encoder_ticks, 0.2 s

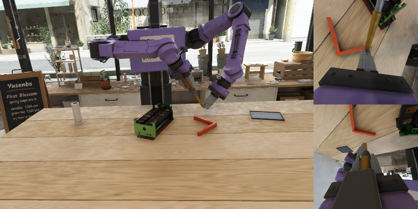R joints 91 17 89 78 -35 -84 117, 491 82 207, -25 52 -82, -64 -73 -26, 29. L joints 129 37 16 107 7 -43 102, 449 180 79, -9 -58 -81, -97 -14 21, 2. Torso joints 717. Base. Camera 1412 -186 475, -93 12 -35, 14 99 -6
3087,2243,3063,2939,1652,1091,3378,29,3512,2464,2225,3268,2128,1561,3208,2,717,0,0,2048

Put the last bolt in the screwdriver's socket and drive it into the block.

3085,2245,3065,2941,1651,1095,3376,0,3512,2466,2225,3269,2128,1561,3207,0,717,0,0,2048
